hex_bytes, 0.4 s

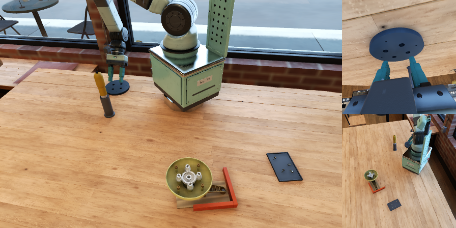R -303 616 952, -12 79 -61, 98 0 -19, 47. Camera 667, -3 67 74, 100 4 0

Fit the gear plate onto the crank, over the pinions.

7E57EC818A2E71AAA87FB
